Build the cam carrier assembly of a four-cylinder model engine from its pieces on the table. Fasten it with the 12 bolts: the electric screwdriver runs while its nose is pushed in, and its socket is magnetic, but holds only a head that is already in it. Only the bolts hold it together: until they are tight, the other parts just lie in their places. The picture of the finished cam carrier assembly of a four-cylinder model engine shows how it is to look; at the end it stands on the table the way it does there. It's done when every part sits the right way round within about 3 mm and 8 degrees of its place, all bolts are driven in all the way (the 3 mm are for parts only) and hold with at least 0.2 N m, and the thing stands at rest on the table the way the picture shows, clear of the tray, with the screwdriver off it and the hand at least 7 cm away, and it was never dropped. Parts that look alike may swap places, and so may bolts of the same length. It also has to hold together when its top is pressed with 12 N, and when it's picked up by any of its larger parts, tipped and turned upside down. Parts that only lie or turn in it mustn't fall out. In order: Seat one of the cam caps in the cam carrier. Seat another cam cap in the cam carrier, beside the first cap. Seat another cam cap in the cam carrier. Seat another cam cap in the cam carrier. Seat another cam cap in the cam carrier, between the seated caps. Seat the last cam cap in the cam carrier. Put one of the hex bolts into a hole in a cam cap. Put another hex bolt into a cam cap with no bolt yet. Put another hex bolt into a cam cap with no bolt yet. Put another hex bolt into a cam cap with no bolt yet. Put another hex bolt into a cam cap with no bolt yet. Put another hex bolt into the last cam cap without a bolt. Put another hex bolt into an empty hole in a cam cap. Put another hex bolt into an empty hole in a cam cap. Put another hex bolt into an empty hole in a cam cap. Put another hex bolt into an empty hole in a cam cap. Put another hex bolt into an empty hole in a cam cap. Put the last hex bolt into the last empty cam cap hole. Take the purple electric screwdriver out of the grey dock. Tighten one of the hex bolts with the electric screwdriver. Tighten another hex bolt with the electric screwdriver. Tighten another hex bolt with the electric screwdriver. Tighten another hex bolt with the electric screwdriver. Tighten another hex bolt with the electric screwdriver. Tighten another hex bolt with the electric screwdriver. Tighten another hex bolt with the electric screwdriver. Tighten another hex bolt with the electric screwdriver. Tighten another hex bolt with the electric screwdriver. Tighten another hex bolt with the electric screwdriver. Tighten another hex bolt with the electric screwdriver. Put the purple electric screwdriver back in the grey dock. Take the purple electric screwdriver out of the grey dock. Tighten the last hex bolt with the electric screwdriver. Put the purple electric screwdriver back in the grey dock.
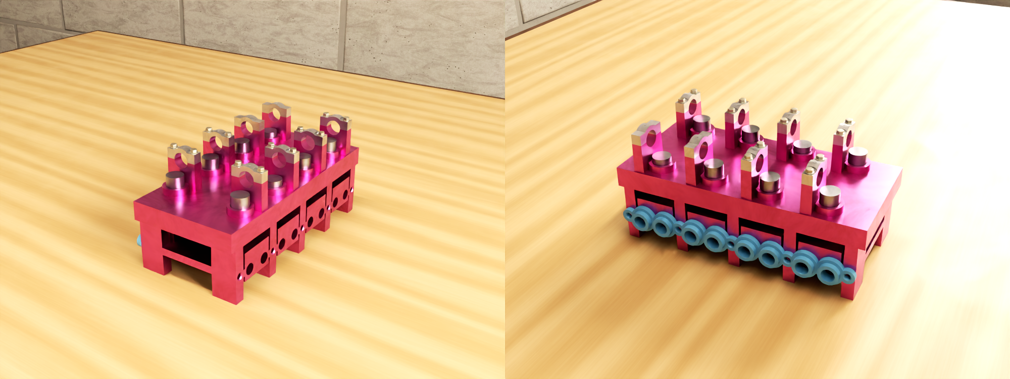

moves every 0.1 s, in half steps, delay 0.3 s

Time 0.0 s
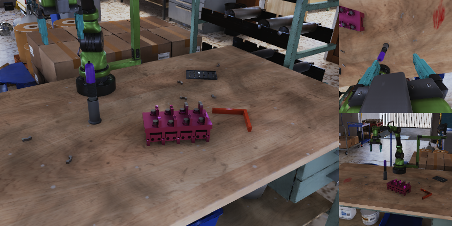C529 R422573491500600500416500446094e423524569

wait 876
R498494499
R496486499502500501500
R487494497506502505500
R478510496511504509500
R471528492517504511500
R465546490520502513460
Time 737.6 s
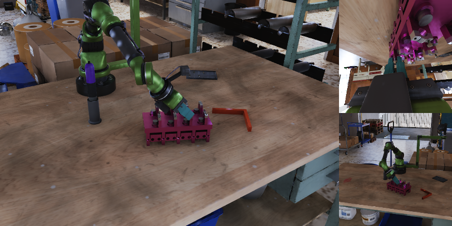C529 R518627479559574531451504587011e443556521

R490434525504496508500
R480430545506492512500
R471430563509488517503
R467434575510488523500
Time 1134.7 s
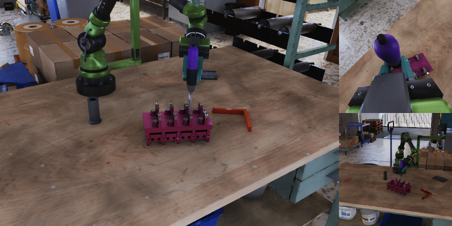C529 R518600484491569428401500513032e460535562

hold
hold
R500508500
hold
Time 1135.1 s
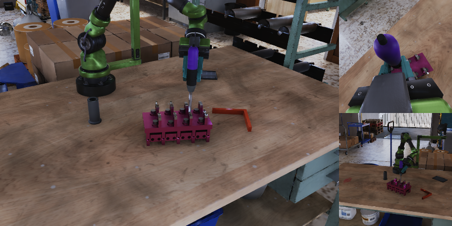C529 R518600484491569428401500513032e460535562

hold
hold
hold
R500508500
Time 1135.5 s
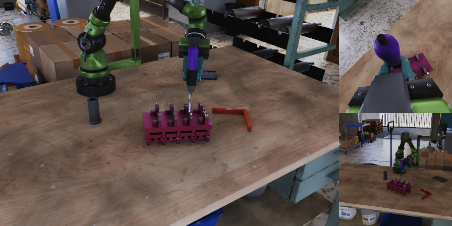C529 R518600484491569428401500513032e460535562

hold
hold
R500508500
hold
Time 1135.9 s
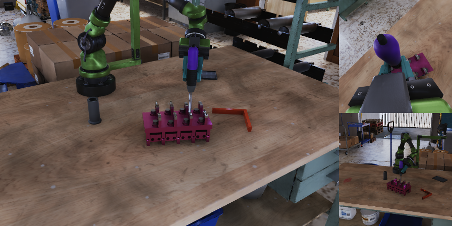C529 R518601484491569428401500513032e460535562

hold
hold
R500508500
hold
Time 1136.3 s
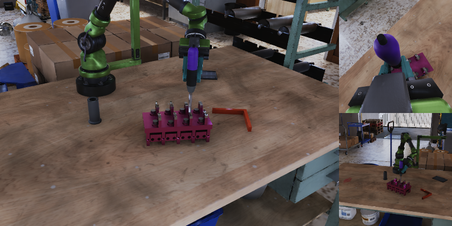C529 R518601484491569428401500513032e460535562

hold
hold
hold
R500508500
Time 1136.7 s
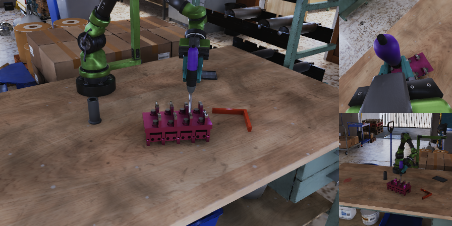C529 R518601484491569428401500513032e460535562

hold
hold
hold
hold
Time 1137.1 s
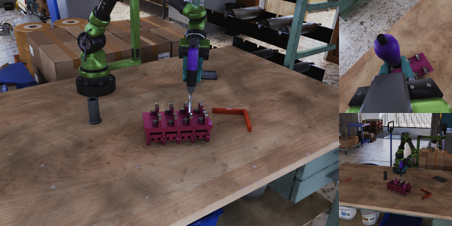C529 R518601484491569428401500513032e460535562

R500508500
hold
hold
hold
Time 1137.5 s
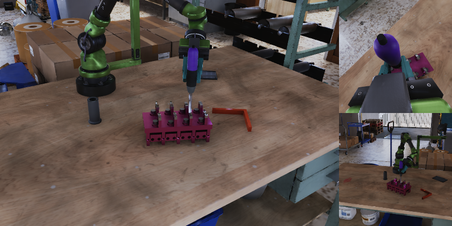C529 R518601484491569428401500513032e460535562

hold
R500508500
hold
hold
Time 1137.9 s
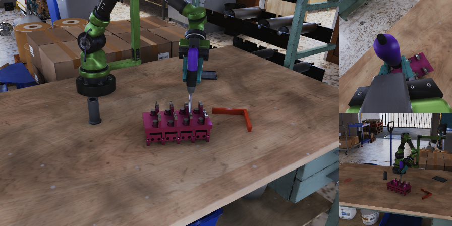C529 R518601484491569428401500513032e460535562

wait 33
R500504500
R500498500
R500490500
R500480500
R500470497
R501468488
R503478480
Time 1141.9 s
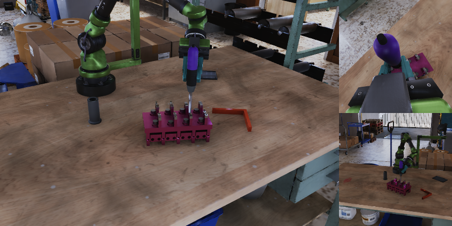C529 R518600484491569428401500513032e459535562

R503490480
R502498484
R501502488
R502502491
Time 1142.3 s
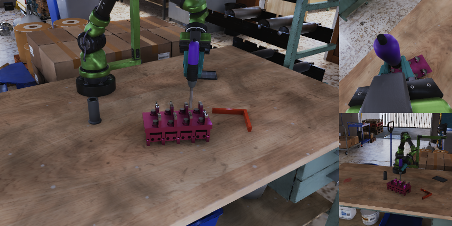C529 R519595481491569428401500513032e460536561

R501504496
hold
R500500500
hold
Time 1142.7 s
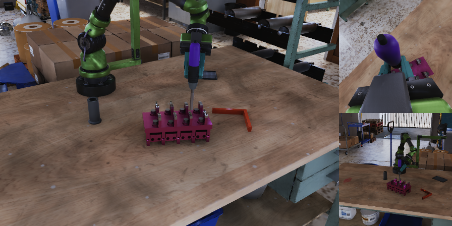C529 R519596479491569428401500513032e460536560

hold
hold
hold
hold
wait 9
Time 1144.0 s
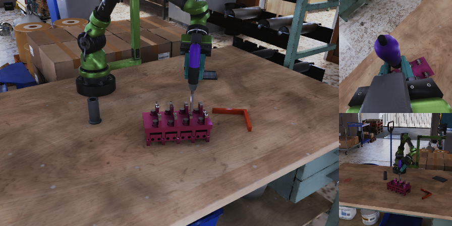C529 R519596479491569428401500513032e460536560

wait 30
R500500500
R498504499
R498506499
R498506499
R500504500
hold
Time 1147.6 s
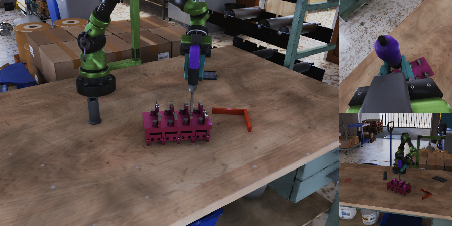C529 R519597479491569428401500513032e461537560

R500500500
hold
R499500502
hold
